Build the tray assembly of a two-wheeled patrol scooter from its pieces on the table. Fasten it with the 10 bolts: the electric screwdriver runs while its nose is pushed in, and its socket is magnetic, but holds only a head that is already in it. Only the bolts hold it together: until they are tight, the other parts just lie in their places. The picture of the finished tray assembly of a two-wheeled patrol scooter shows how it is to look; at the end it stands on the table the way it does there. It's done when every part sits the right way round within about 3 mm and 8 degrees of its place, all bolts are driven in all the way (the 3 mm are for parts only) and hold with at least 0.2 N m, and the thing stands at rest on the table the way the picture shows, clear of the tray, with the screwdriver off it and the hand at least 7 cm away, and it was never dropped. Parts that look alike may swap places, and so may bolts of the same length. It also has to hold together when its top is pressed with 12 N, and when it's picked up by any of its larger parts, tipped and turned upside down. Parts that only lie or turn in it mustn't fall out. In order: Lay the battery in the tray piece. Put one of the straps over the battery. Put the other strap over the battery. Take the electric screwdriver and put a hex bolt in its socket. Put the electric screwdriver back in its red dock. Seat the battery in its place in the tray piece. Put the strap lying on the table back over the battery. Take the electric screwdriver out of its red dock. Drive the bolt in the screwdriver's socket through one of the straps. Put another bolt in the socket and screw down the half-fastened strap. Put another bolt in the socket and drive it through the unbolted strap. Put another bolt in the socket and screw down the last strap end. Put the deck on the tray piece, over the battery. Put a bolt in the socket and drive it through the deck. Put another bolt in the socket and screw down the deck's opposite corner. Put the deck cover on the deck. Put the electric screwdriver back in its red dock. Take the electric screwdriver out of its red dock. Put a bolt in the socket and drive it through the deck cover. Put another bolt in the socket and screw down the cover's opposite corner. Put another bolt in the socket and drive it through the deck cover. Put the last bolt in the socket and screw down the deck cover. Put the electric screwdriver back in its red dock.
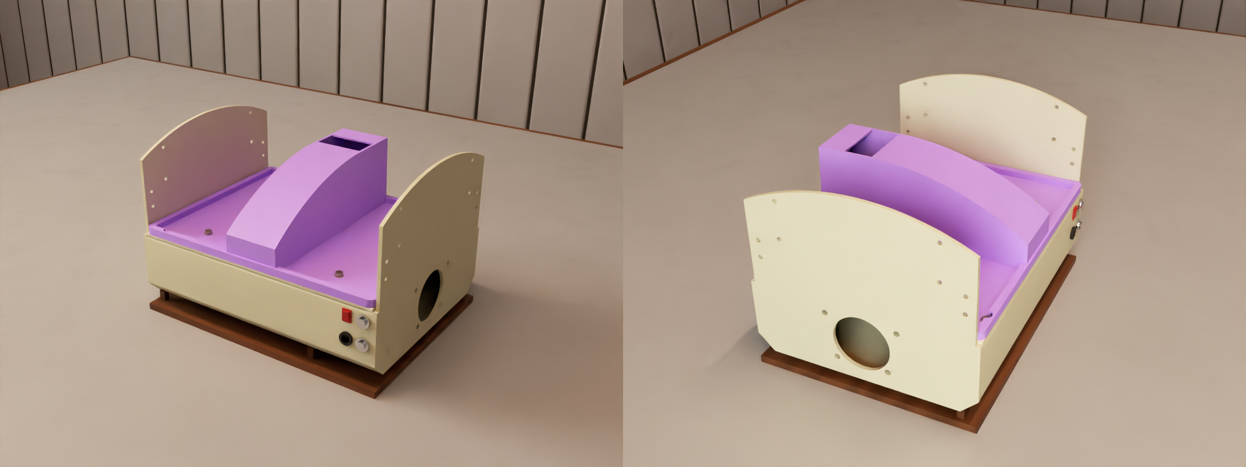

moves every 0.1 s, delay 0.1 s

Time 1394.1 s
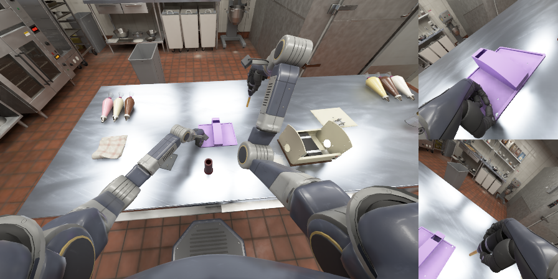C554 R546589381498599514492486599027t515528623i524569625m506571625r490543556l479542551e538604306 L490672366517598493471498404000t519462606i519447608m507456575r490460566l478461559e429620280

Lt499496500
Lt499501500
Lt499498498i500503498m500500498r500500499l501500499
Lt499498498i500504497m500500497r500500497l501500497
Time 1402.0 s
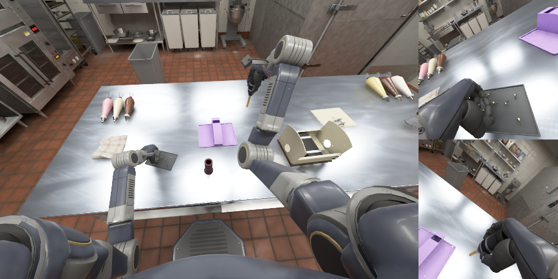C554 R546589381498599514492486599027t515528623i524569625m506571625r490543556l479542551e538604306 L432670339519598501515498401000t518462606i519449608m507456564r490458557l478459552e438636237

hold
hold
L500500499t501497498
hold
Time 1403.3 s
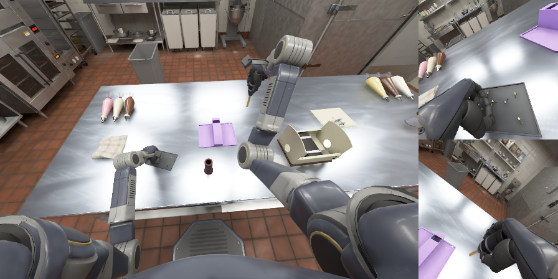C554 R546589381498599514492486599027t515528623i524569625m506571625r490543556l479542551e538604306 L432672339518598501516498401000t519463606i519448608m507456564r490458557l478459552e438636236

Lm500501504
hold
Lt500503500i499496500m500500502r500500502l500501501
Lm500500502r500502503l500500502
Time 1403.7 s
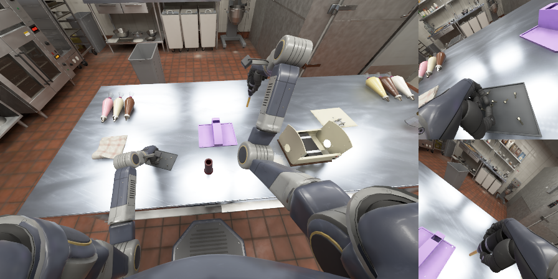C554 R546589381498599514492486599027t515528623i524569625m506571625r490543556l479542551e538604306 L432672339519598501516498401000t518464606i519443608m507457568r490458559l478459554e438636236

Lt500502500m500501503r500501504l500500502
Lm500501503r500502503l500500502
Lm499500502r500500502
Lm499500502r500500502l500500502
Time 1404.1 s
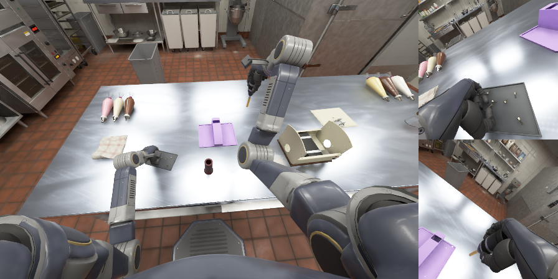C554 R546589381498599514492486599027t515528623i524569625m506571625r490543556l479542551e538604306 L432672339519598501516498401002t518466606i518440608m506458572r490460564l478460557e438636236

Lr500500502
Li500499500m500499502l501501502
hold
Ll501501501
Li500500501m500499501
hold
hold
hold
hold
Li500501500
hold
hold
hold
Li499500500
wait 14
Li499499500
hold
hold
hold
hold
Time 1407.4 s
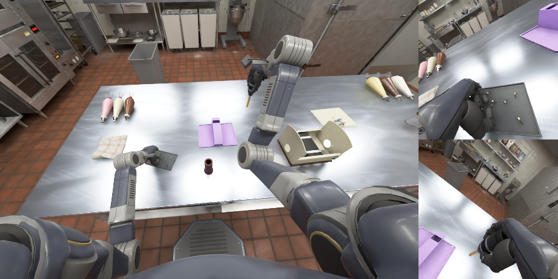C554 R546589381498599514492486599027t515528623i524569625m506571625r490543556l479542551e538604306 L432672339518598501516498401004t518466606i518440608m506456574r490460566l479461559e438636237

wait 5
L501499499
L500494499
L499487499i500501500
L492483497502500500500i500501500
L486481495504500500500
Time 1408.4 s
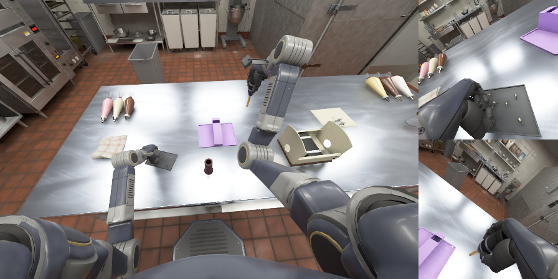C554 R546589381498599514492486599027t515528623i524569625m506571625r490543556l479542551e538604306 L431667338518598503516500401003t518466606i518440608m506456574r490460566l479461559e437636237

L489487495
hold
hold
hold
hold
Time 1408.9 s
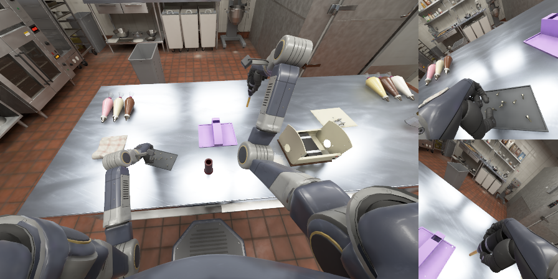C554 R546589381498599514492486599027t515528623i524569625m506571625r490543556l479542551e538604306 L428664338518598505516502401003t518466606i518440608m506456574r490460566l479461559e438636236

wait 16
L502501499500499501500
L505505500
L509509500501498500500
L510512500501497500500
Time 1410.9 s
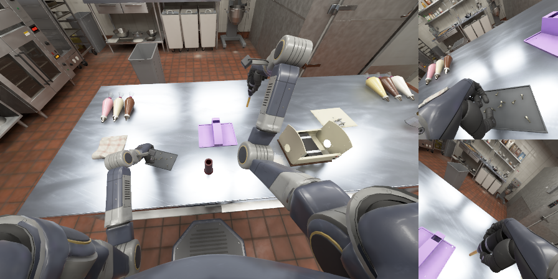C554 R546589381499599514492486599027t515528623i524569625m506571625r490543556l479542551e538604306 L429666338518598505517502402003t518466606i518440608m506456574r490460566l479461559e440636236

L509513499500498500500
L504512499
L501509499
L501506499
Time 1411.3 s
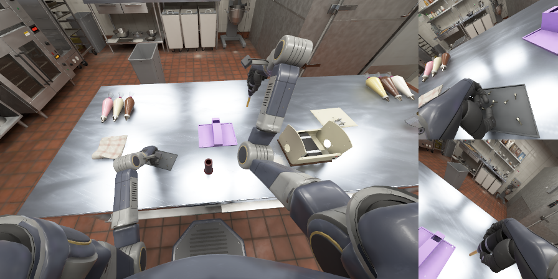C554 R546589381498599514492486599027t515528623i524569625m506571625r490543556l479542551e538604306 L432671338518598505520502402003t518466606i518440608m506456574r490460566l479461559e443636235

Rt503530488 L500503499
Lt499500501
hold
hold
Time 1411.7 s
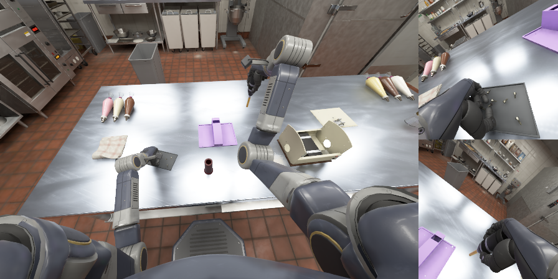C554 R546589381498599514492486599027t516528623i524569625m506571625r490543556l479542551e538604306 L432672339518598506520502402003t518466605i518440608m506456574r490460566l479461559e443636235

L500503499
Lt499500502
hold
Lt499496501i500505500
Lt500496501
Li501505500
Li501505500
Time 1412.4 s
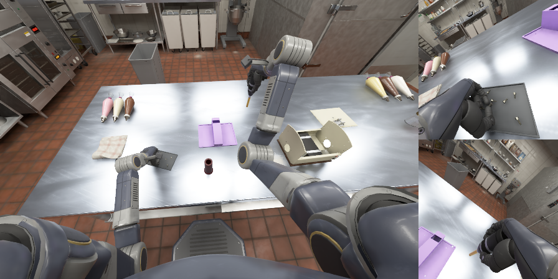C554 R546589381498599514492486599027t516528623i524569625m506571625r490543556l479542551e538604306 L432672339518598506520502402000t518462606i519444608m506456574r490460566l479461559e443636235

hold
Lt499499501i500503500
Lt500498501
Lt500497501i499500500
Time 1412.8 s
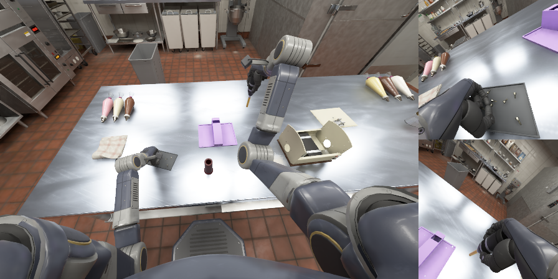C554 R546589381498599514492486599027t516528623i524569625m506571625r490543556l479542551e538604306 L432672339518598506520502402000t518461606i519448608m506456574r490460566l479461559e443636235

Lt500501500i500502499
Lt500499499i501504498m500500497r500500498l500500498
L500503499r500500497
Lt500498499m500500497r500500497l500500497
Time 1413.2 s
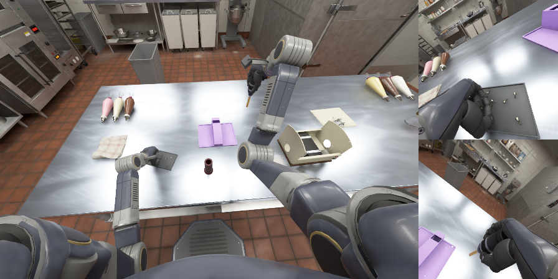C554 R546589381498599514492486599027t516528623i524569625m506571625r490543556l479542551e538604306 L432672339518598506520502402000t518462605i520449607m506456572r490460564l479461558e443636235

Lm500500497r500500497
Lm500500497r500500497l501499498
Lm500500497r500500497l501499498
Lm500500497r500500497l500499498
Lm500500497r500499498l500500498
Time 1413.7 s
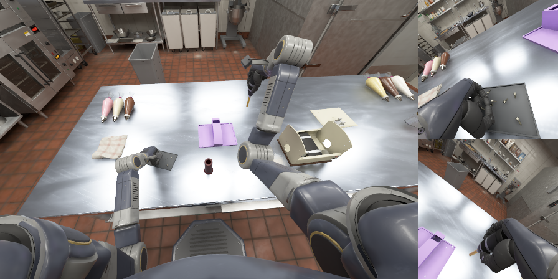C554 R546589381498599514492486599027t516528623i524569625m506571625r490543556l479542551e538604306 L432672339518598506520502402000t518462605i520449607m506456568r490460560l479460555e443636235

Lm500500497l500499498
Lm500499498r500499499
Lr500499499
hold
L501501498r499499499
L501498498r499499499
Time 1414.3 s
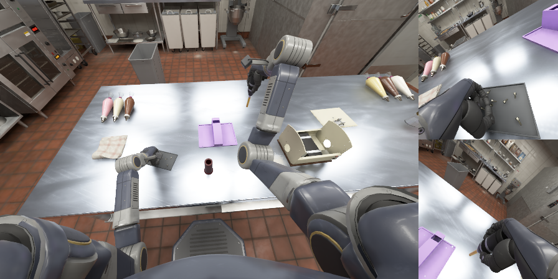C554 R546589381498599514492486599027t516528623i524569625m506571625r490543556l479542551e538604306 L432672339518598506520502402000t518462605i520449607m506455564r490459558l479459552e443636235

Rm500483494 L501494498
L501490498t500497499
R500498498 L501490498
Ri497486496 L500494499
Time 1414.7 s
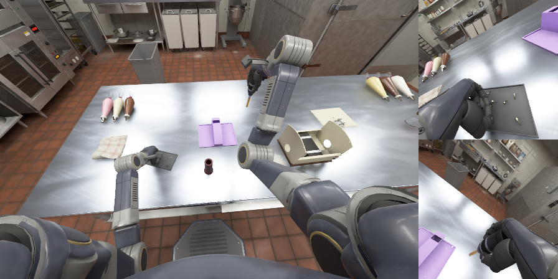C554 R546589381498599514492486599027t516528623i524569625m507571625r490543556l479542551e538604306 L433669338518598506520502402000t518462605i520449607m506455564r490458557l479459552e443636235

hold
hold
hold
hold
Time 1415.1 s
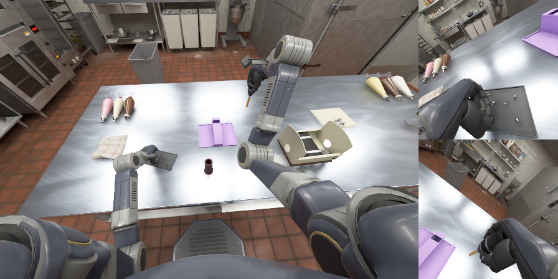C554 R546589381498599514492486599027t516528623i523569625m507571625r490543556l479542551e538604306 L433668338518598506520502402000t518462606i520449608m506455564r490458557l479459552e443636235

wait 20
Ri499486496
hold
Rm498483493
L501499499
R491498497 L504493502501499494500e489499502
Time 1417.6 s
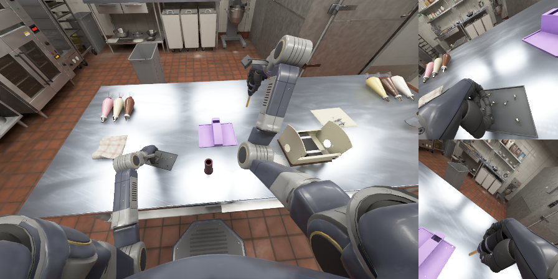C554 R546589381498599514492486599027t516528623i524569625m506571625r490543556l479542551e538604306 L433668338518598506520502402000t518462606i520449608m506455564r490458557l479459552e443636235

R479499495499499500500 L508484506503499485500
R466501493498499500500e482500495 L511478510505499476500
R456502491497500501500 L515474513506499469500
R452502487 L519471515507499466500
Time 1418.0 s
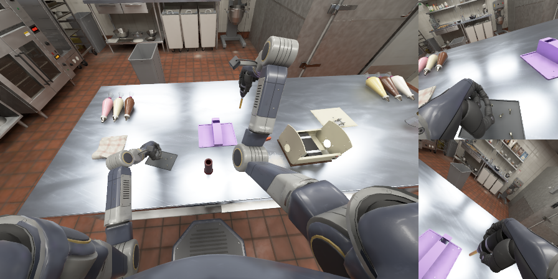C554 R532590378498599511491489599027t516528623i524569625m505571625r490543556l479542551e531604303 L439659343549586512522501402000t518462606i520449608m506455564r490458557l479459552e435635237

R452503485498500501500 L524470516507498466500
R454503486497500502500t502530488 L528473516507498468500
R456503488497500501500 L531477516507498469500
R456503488498500501500 L533482516507499471500t501496498
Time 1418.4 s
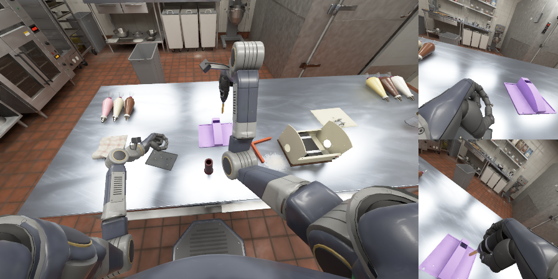C554 R511592372496600507492492599027t515528623i524569625m505571625r490543556l479542551e523605299 L453646351584550521524500403000t518462606i520449607m506455564r490458557l479459552e433635240

R455503487498500502500 L536487516508499474500
R455502486497500502500 L537489516508499475500
R456501486497499501500 L539490515507499475500
R462501487 L538490514506498477500
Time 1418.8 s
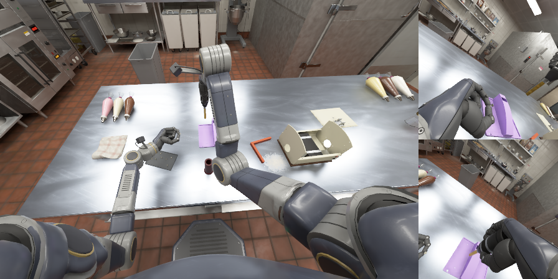C554 R490594366494600503491496600027t515528623i524569625m505571625r490543556l479542551e516604295 L469639359596511525525501403000t518461606i520449607m506455564r490458557l479459552e435635243

R471501490499500501500 L537491514506498479500
R484500494 L533490512505499482500
L526489509504499485500
L516488505503499491500
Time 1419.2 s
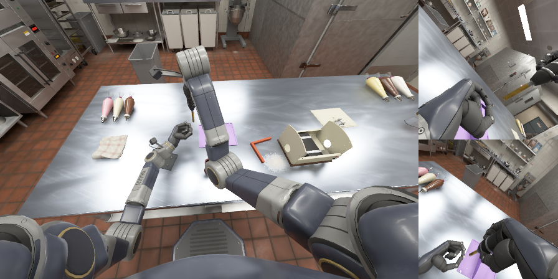C554 R481594364494600502491497600027t515528623i524569625m505571625r490543556l479542551e512603293 L483634365595482526527500404000t518461606i520449607m506455564r490458557l479459552e436634250

L506489500501499496500
L501492498
Ri497486496
L500498499
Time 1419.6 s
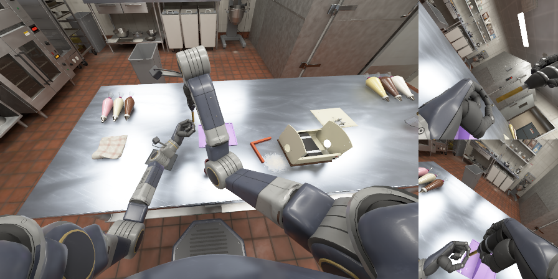C554 R482594364493600502491497600027t515528623i524569625m505571625r490543556l479542551e512603293 L484631366594478527527500404000t518461606i520449607m506455564r490458557l479459552e437634250

R501499499
Rm501483493
hold
Rt502530488
